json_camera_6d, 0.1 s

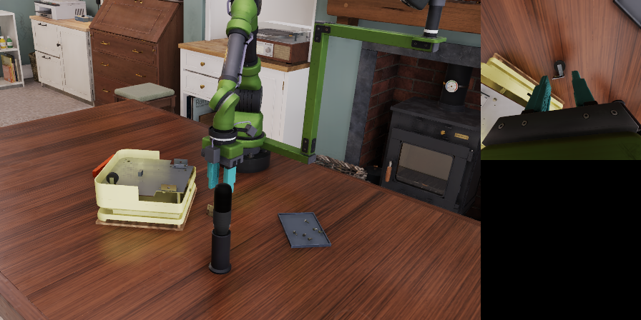R -49 65 1151, -5 91 40, 77 29 -57, 40. Camera 1362, 5 -92 -40
{"arm": {"position": [-0.049, 0.065, 1.151], "rotation": [0.640, -0.276, 0.717, 0.767, 0.294, -0.570], "gripper": 0.040}}

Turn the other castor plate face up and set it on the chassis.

{"arm": {"position": [-0.050, 0.092, 1.166], "rotation": [0.619, -0.284, 0.732, 0.783, 0.287, -0.552], "gripper": 0.040}}
